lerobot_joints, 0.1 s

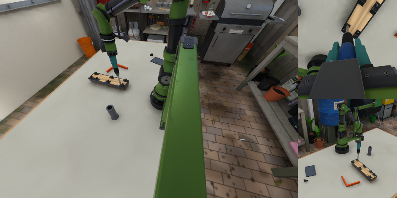R joints -3 -4 -9 117 -20 77 -65, 309 -31 216, 5 3 -100, 59 -81 1, 35. Camera -3 427 540, 14 -60 -78, -97 -23 0
{"j1.pos": -2.6, "j2.pos": -4.3, "j3.pos": -9.3, "j4.pos": 116.9, "j5.pos": -20.3, "j6.pos": 76.7, "j7.pos": -64.9, "grip.pos": 37}

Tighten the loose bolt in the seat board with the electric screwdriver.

{"j1.pos": -2.6, "j2.pos": -4.2, "j3.pos": -9.4, "j4.pos": 116.9, "j5.pos": -20.1, "j6.pos": 76.6, "j7.pos": -65.0, "grip.pos": 0}
